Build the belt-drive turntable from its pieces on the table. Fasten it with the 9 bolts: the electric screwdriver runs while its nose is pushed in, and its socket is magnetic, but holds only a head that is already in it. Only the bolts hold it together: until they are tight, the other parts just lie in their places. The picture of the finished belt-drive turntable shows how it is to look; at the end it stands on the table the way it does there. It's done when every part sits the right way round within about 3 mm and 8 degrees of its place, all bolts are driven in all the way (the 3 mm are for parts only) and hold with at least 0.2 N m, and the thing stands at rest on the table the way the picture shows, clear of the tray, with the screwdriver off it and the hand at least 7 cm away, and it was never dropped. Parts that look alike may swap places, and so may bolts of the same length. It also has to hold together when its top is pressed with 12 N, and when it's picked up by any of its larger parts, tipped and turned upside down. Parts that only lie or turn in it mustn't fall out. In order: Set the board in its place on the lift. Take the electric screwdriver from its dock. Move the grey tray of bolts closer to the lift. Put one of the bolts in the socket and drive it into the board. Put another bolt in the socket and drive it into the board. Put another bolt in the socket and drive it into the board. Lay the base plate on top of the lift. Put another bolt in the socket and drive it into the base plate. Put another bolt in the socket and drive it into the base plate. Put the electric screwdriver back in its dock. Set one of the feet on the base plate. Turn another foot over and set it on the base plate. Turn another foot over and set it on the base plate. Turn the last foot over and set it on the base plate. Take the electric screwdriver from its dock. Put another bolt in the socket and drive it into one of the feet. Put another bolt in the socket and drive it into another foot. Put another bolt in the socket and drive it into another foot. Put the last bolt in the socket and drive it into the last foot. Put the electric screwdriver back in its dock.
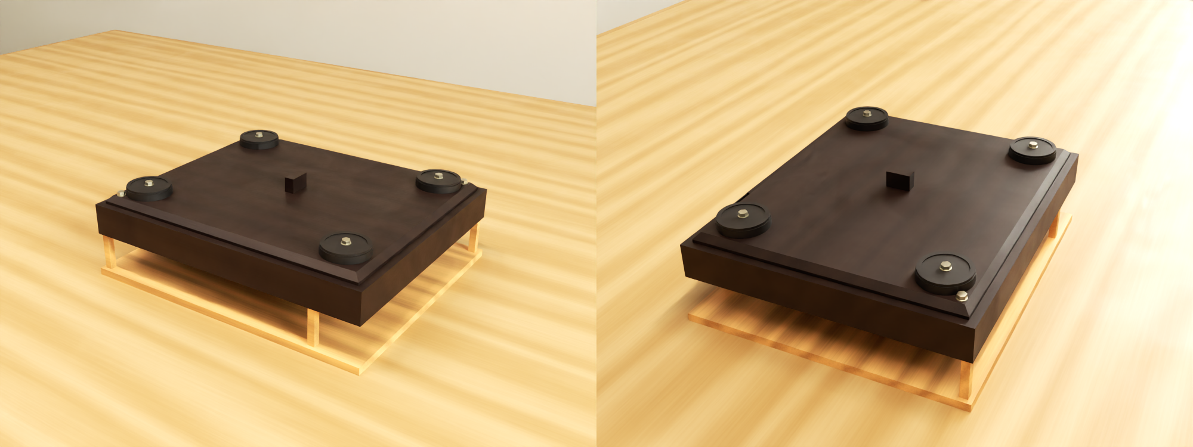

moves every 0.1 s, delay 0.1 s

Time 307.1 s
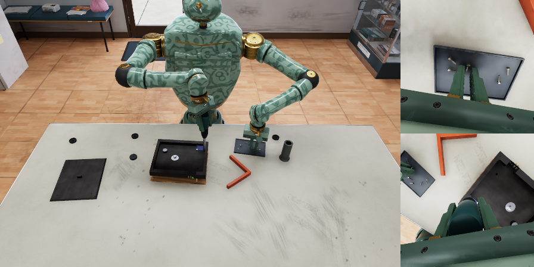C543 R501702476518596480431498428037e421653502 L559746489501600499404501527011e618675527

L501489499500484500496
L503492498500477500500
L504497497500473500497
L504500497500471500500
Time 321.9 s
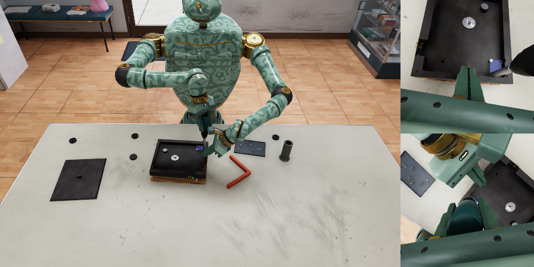C543 R501702476518596481431498428037e420653502 L499728462436576512519501598002e585684507

L501508500
L501504500
hold
hold
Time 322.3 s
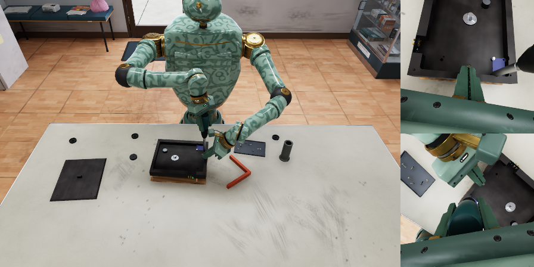C543 R501702476518596480431498428037e420653502 L499731462436576511519501598002e584685508

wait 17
R501503501
R501500500
R501499501
R500499501500498500500
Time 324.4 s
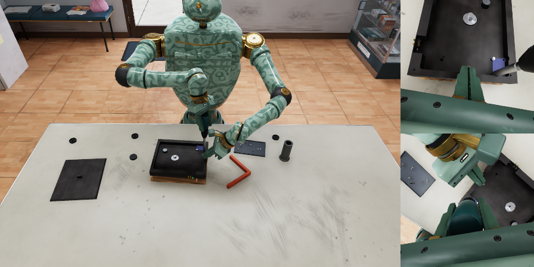C543 R501702476518596481431498428037e421653502 L499731462436576512519501598002e584685508

hold
R500499500501498500500
R501498501501498500500
R501497501
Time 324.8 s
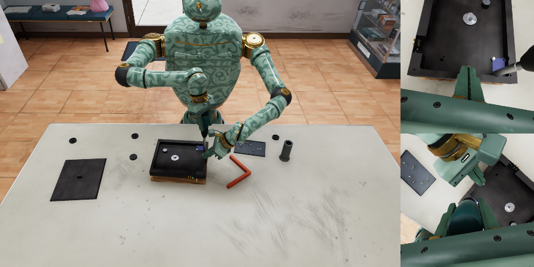C543 R501701476518596481433498426037e420653502 L499731462436576512519501598002e584685508

R500495501
R499493501
R499494501
hold
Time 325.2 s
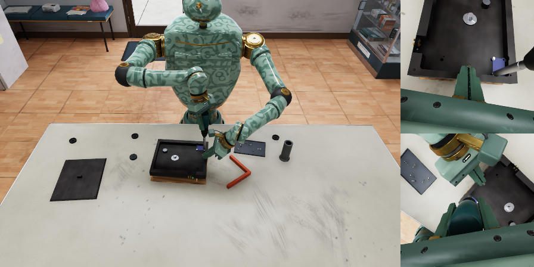C543 R501700477518597482433499425037e420652502 L499731462436576512519501598002e584685508

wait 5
R500499500
hold
R500496500 L500500500
R501491500 L500495500
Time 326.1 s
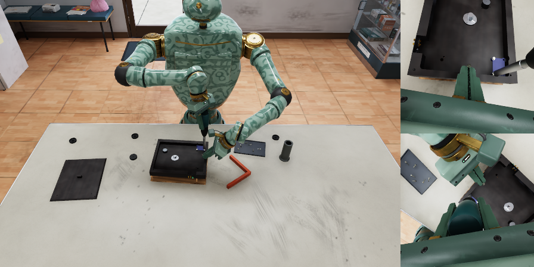C543 R501699477519597482433499425037e420652502 L499731462436576512519501598002e584685508

R501484501 L500485501500500500500
R501477501 L501475502500500501500
R508473499 L510475504502500508500
R518474495 L523481506504500518500
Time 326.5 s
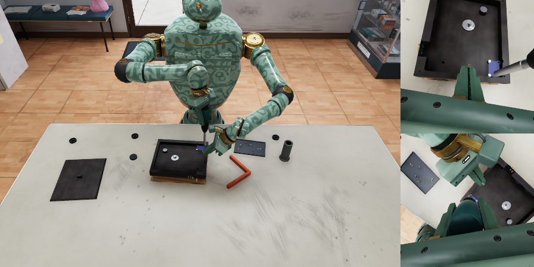C543 R501692476519597482433499425037e421648502 L500724463435575512519501598002e586682507

R529475490 L537487506505500527500
R535475486 L543490506506500531500
R537475485 L542492506506500531500
R538475485 L538493505505500528500
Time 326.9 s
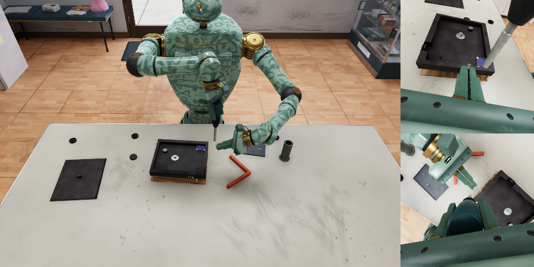C543 R514681471518597483433499425037e434641502 L516719465412544516518500598002e599690517

R535477487 L530495504504500522500
R529483490 L520496503503501515500
R519492494 L510498503502501508500
R507502497
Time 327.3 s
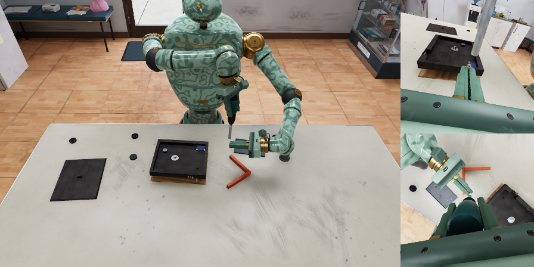C543 R528673466518597482434499425037e453636504 L527717466403516518519500598002e602696524

R501505499
hold
hold
hold
hold
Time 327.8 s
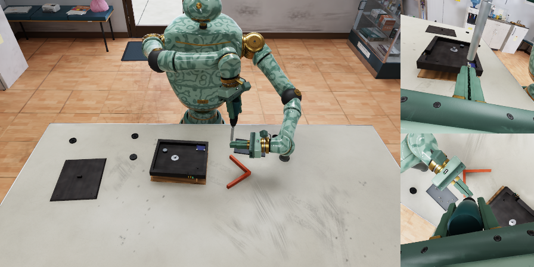C543 R529675465519597482433499425037e455637504 L527717466403515519519499598002e602697524

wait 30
R499499502
R499502502
R498504502
R498504503
